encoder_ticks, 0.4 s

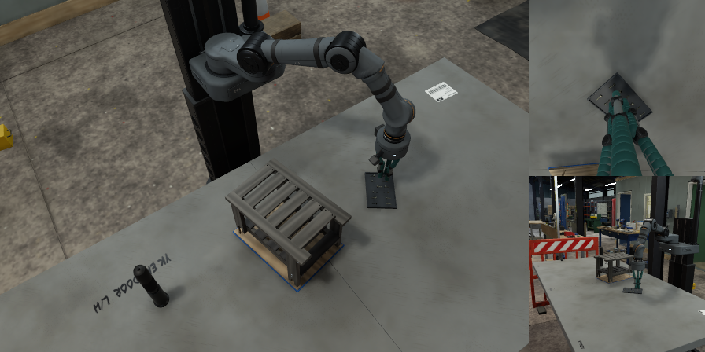R joints -15 -15 66 76 -11 44 -126, 597 272 44, 0 1 -100, 58 81 0, 13. Torso joints 800. Base. Camera 1176 -459 1242, -54 26 -80, 53 84 -8
1872,1876,2802,2908,1922,2552,617,13,800,0,0,2048

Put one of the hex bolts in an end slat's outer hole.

1896,1876,2807,2933,1931,2516,597,17,800,0,0,2048
